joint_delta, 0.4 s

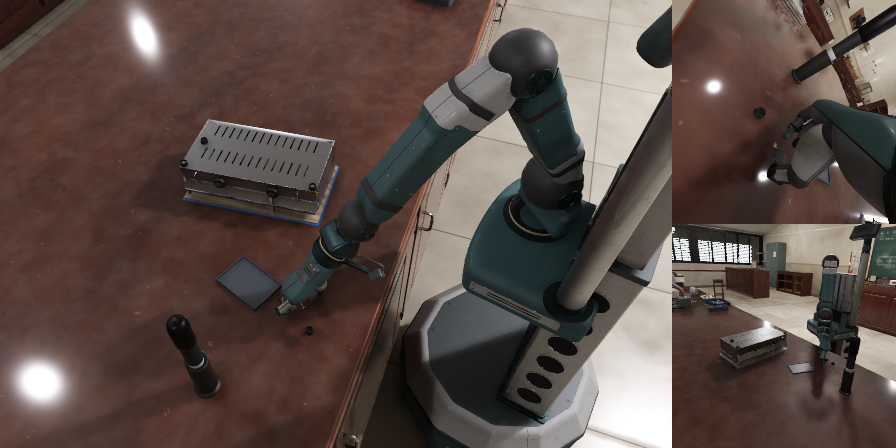R joints -52 21 121 -1 -19, 379 415 7, 19 -7 -98, 39 92 1, 12, tips 17 28 107, 18 66 108, 6 43 74. Torso joints 439. Base. Camera 13 847 944, 34 -53 -78, -84 -53 -1

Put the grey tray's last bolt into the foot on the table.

R513487501518652515t498488502i498511502m500500500 B500500500
